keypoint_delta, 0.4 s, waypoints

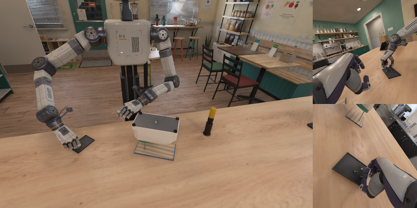R -438 675 587, 0 100 0, 88 0 -48, 6, tips 18 32 106, 18 62 108, 6 43 74, -10 40 66, -21 39 60. L -195 543 689, -64 71 -30, 31 59 75, 12, tips 17 -27 106, 17 -66 108, 6 -43 74, -10 -40 66, -21 -39 59. Base. Camera 687, 1 55 84, 100 -2 0

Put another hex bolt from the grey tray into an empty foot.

R502517500503500497495500501t500500500i500500500m500500500r500500500l500500500 L500500500501503503499497497t500500500i500500500m500500500r500500500l500500500
